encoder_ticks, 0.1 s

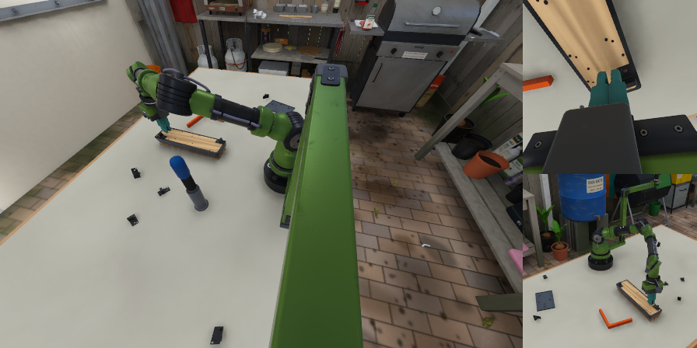R joints -27 63 -68 75 34 88 134, 529 -76 80, 7 -3 -100, 33 95 0, 5. Camera -3 427 540, 14 -60 -78, -97 -23 0
1738,2766,1272,2906,2430,3049,3567,5

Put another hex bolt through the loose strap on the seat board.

1735,2770,1274,2905,2434,3046,3573,0
